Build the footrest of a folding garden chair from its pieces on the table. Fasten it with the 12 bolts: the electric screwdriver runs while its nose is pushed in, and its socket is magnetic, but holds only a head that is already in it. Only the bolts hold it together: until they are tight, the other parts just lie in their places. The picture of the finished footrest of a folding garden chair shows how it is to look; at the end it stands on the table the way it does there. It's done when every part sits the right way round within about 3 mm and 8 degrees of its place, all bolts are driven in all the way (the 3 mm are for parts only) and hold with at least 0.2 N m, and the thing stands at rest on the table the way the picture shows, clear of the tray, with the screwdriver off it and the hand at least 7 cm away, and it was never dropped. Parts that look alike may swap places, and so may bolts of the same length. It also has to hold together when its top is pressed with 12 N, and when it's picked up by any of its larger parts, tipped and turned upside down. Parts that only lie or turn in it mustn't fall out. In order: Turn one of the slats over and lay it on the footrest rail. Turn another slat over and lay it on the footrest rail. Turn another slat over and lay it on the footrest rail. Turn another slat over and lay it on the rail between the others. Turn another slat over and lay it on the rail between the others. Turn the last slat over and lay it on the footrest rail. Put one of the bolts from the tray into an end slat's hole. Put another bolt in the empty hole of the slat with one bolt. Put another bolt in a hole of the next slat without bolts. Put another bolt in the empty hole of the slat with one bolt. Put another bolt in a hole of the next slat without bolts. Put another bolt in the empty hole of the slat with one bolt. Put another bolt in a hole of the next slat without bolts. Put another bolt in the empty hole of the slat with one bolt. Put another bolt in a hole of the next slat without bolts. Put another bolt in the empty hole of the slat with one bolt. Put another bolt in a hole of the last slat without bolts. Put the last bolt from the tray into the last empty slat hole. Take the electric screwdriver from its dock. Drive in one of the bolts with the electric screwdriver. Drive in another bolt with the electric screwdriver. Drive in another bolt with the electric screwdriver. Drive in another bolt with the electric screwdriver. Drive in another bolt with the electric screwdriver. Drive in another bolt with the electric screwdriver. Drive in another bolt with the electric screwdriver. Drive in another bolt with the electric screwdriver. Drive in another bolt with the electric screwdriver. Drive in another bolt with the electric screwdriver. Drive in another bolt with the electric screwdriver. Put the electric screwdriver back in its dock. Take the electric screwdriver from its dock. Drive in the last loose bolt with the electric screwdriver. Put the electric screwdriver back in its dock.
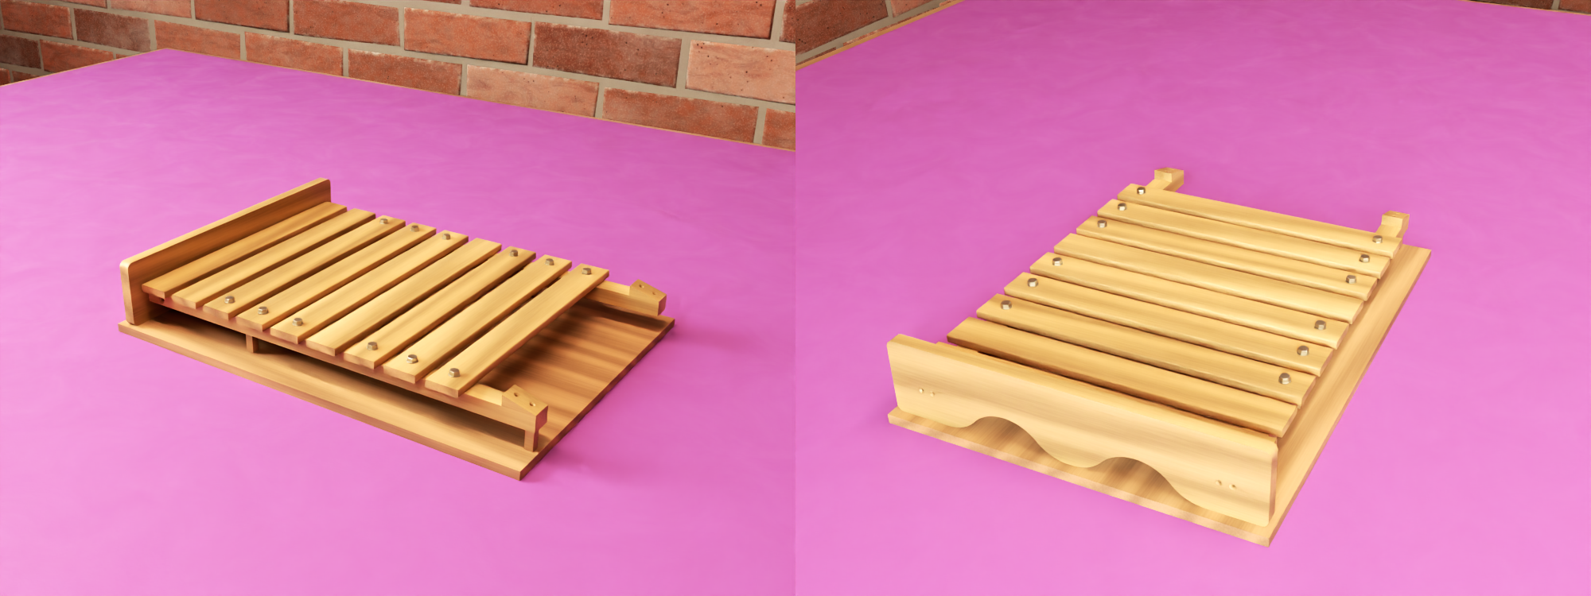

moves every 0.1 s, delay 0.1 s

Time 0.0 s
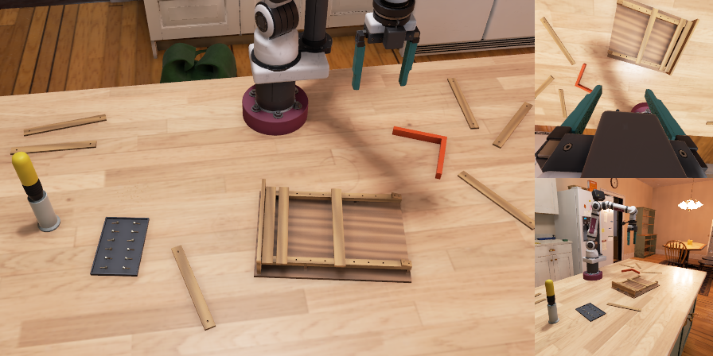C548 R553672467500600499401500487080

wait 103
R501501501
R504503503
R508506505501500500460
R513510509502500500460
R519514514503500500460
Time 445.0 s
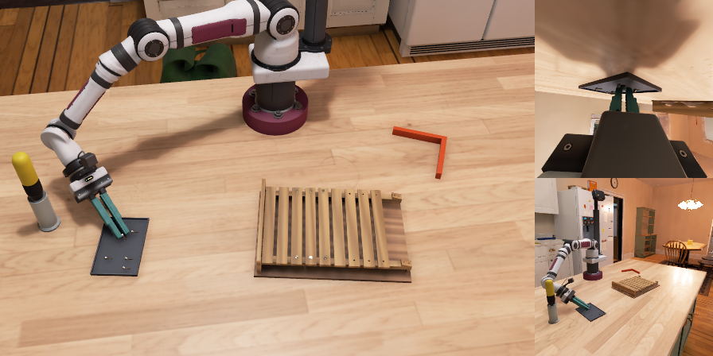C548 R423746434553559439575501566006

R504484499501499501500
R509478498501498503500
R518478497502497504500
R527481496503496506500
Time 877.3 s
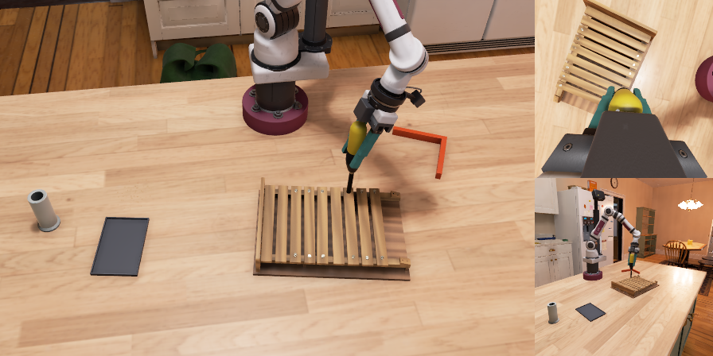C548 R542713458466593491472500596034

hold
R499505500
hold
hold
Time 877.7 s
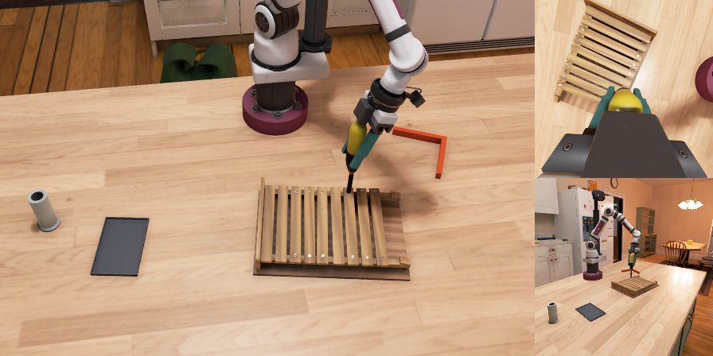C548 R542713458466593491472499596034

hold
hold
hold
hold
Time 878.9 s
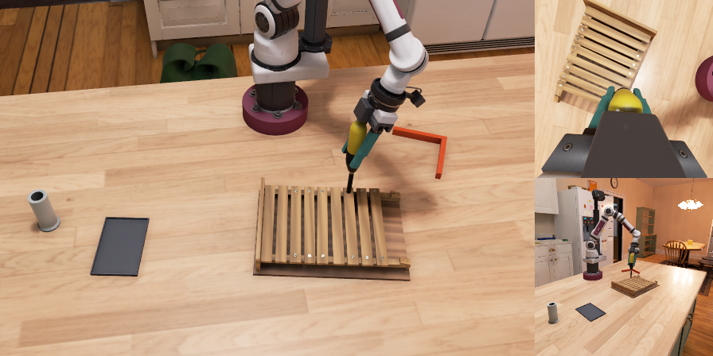C548 R542713458466593490473500596034

R501500494506500502500
R502501491509500502500
R503501490510500503500
R503501489509500503500
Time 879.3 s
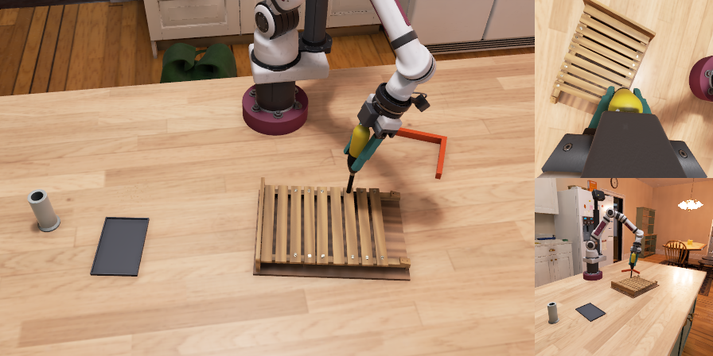C548 R542712455463593500473490596034

R503502489509500503500
R503502488509499503500
R503502488509499502500
R503503489509500502500
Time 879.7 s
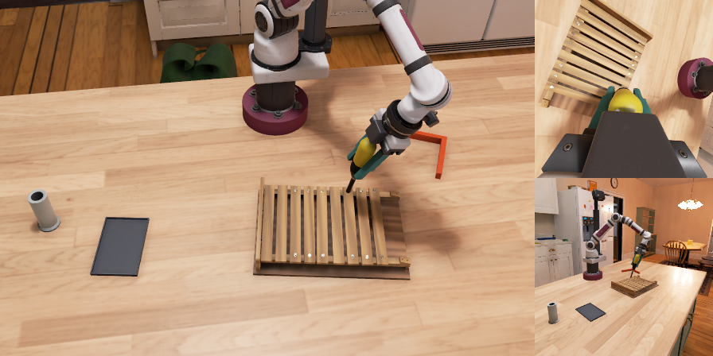C548 R544713451458590515474472592034

R503502491507500503500
R502501494505499502500
R501499496503499501500
R500497498
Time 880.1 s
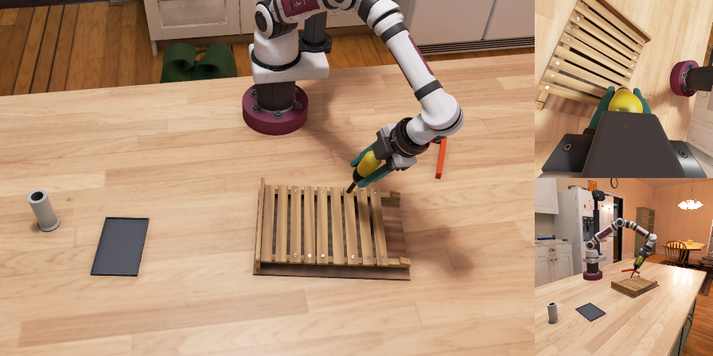C548 R545714447456586527475460588034

R500495501498500500500
R499493503497500499500
R499492503497500499500
R500492501497500499500
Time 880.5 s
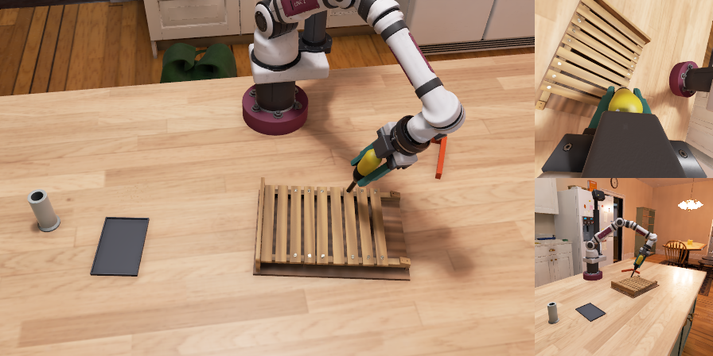C548 R544712447456586525475461589034

R502491501495500498500
R502489502492500498500
R504489505489500497500
R506491509487500496500
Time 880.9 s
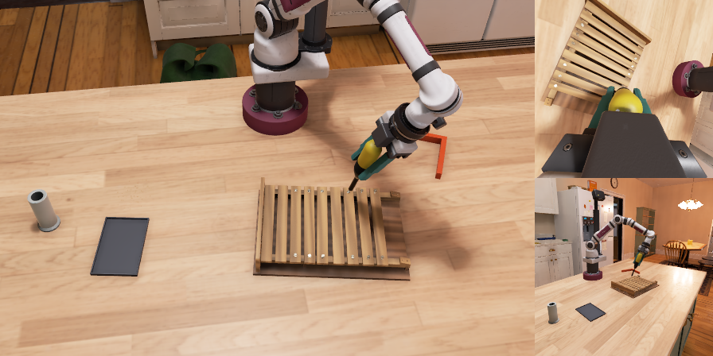C548 R545708448458589517474470592034

R507492511487500496500
R507493511488500497500
R506494510490500497500
R505494508492500497500
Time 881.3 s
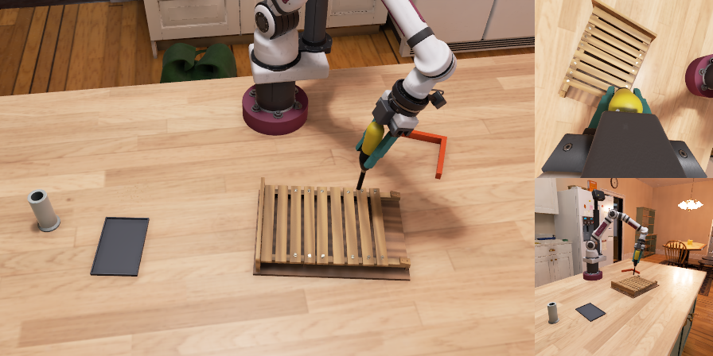C548 R548705452463593499472490595034

R504495507495501498500
R503496506498501499500
R502498504499500500500
R501499502
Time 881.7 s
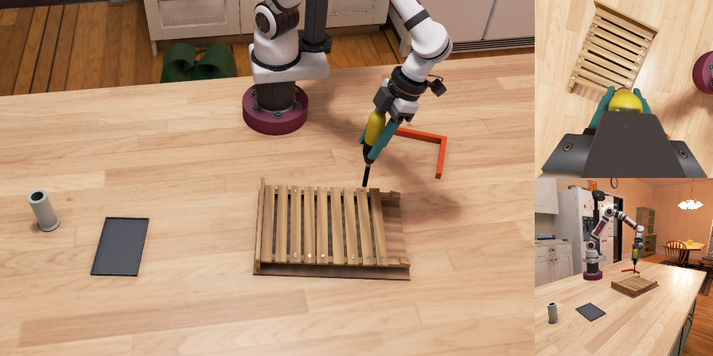C548 R549704455466593491473499596034

hold
hold
hold
hold
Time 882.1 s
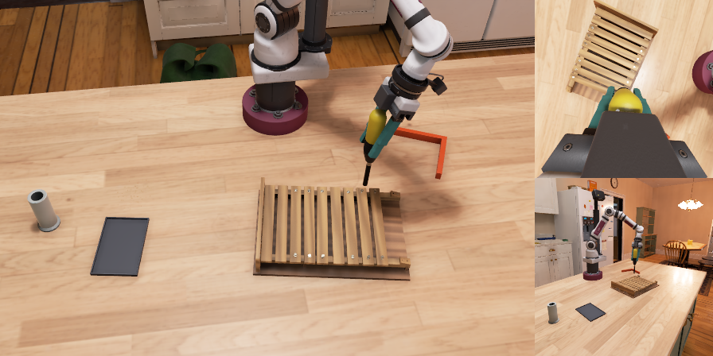C548 R550704456465593490472500596034

hold
hold
hold
hold
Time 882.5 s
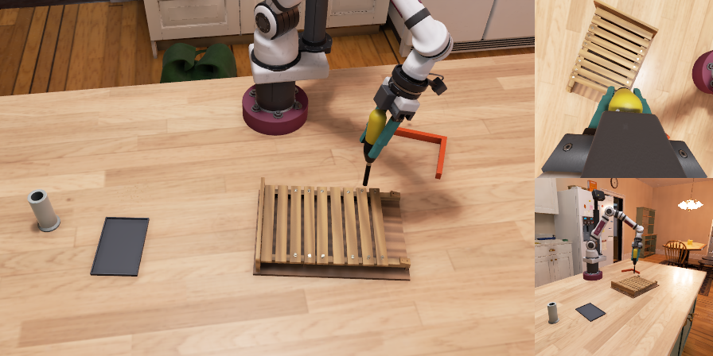C548 R550704456465593490472500596034

hold
hold
hold
hold
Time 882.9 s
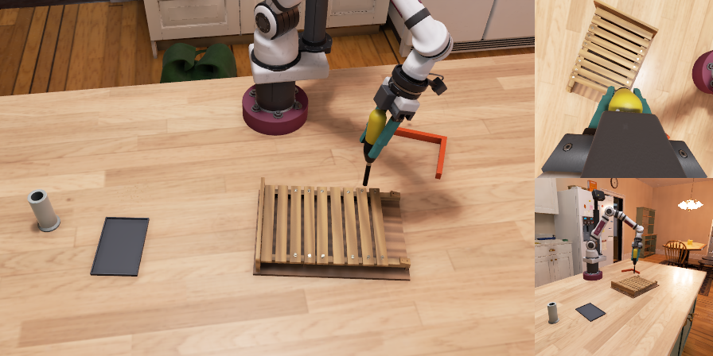C548 R550704456465593490472500596034

hold
hold
hold
hold
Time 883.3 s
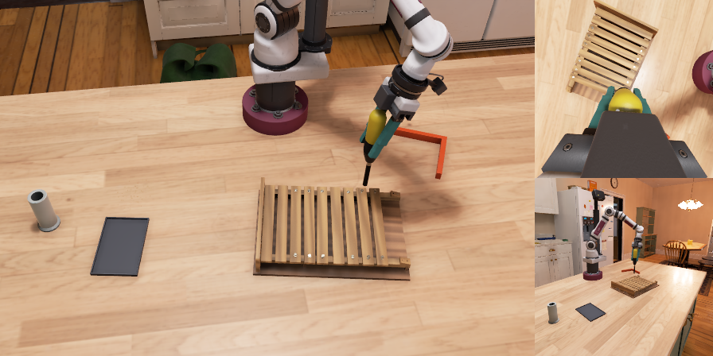C548 R550704456465593490472500596034

hold
hold
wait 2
R500500501499500500500
R499503505496500499500
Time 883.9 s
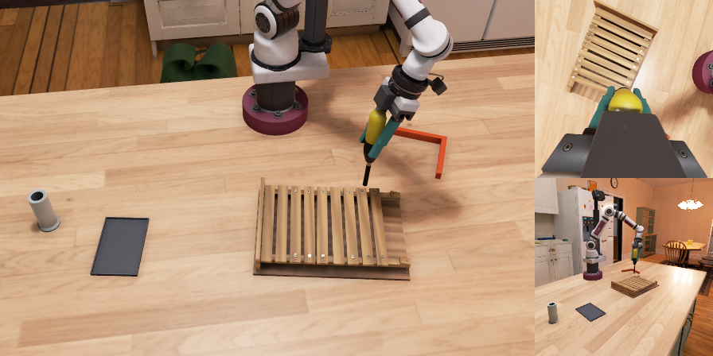C548 R550704456465593490472500596034

R498507510493500499500
R497510514490500499500
R497510515490500498500
R498509513492500498500
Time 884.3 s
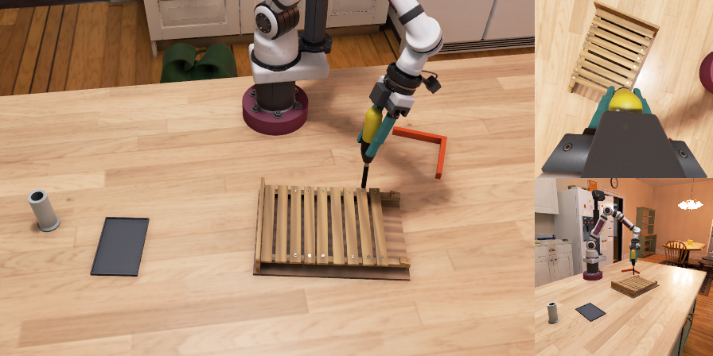C548 R549707459466592480472510596034

R498507509494500499500
R499504504
R500503501
R501503499
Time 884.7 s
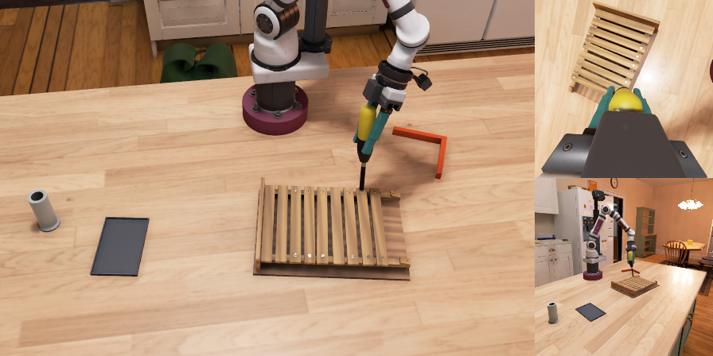C548 R548710463468590471472520594034

R500504499
R500504499
R499504499
hold
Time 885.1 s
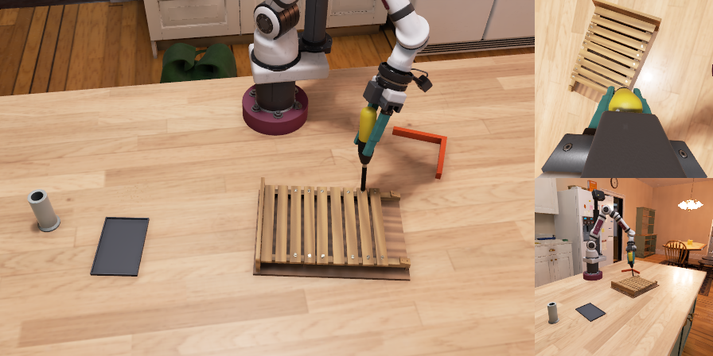C548 R549711463469591471472520594034

R498502499501500501500
R499501496504500502500
R500501493507500502500
R500501491509501502500
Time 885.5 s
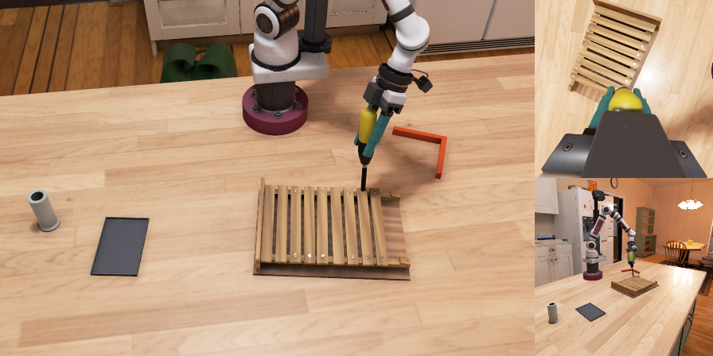C548 R549711462469591474472517594034

R500501490510501502500
R500502490509500502500
R500503492507499502500
R499503496
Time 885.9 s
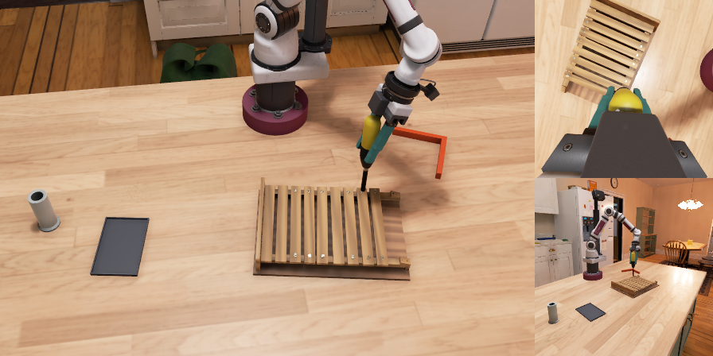C548 R549711458467594488473503596034

R500504499
hold
R500503500
hold
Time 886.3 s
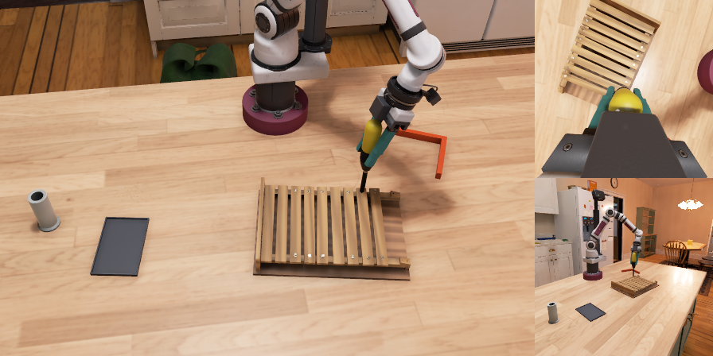C548 R549712457466593491472500596034

R499503500
hold
hold
R500503500
